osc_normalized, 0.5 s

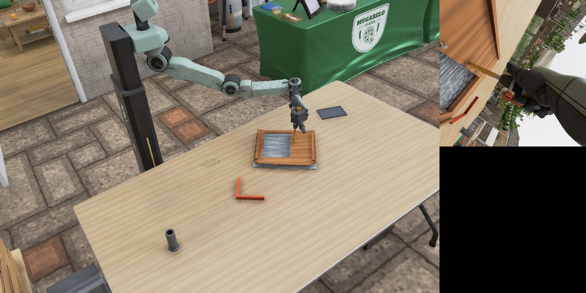R 495 -590 176, -93 -32 -18, 34 -94 -11, 0, tips 80 114 95, 28 39 86, 7 37 71, -15 37 63. Base. Camera -449 -1860 1331, 31 71 -63, 88 -47 -10

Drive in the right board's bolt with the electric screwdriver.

[0.000, -0.007, 0.014, 0.000, 0.000, 0.000, 0.99, 0.000, 0.000, 0.000, 0.000, 0.000, 0.000, 0.000, 0.000, 0.000, 0.000, 0.000, 0.000, 0.000, 0.000, 0.000]
